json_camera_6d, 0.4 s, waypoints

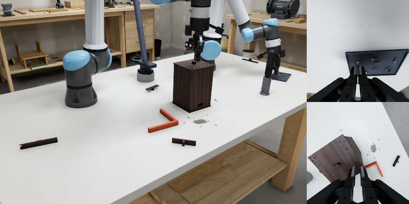R 179 -190 1116, 0 91 42, 3 42 -91, 11. L 709 -175 1582, 23 94 25, 61 -34 71, 2. Camera 544, 0 -91 -42
{"right": {"position": [0.179, -0.190, 1.116], "rotation": [1.000, -0.011, 0.023, 0.025, 0.416, -0.909], "gripper": 0.011}, "left": {"position": [0.709, -0.175, 1.582], "rotation": [-0.757, 0.010, 0.654, 0.613, -0.336, 0.715], "gripper": 0.002}}

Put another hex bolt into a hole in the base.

{"right": {"position": [0.237, -0.230, 1.154], "rotation": [0.987, -0.066, 0.147, 0.161, 0.416, -0.895], "gripper": 0.016}, "left": {"position": [0.672, -0.197, 1.538], "rotation": [-0.292, -0.129, 0.948, 0.951, -0.144, 0.273], "gripper": 0.000}}
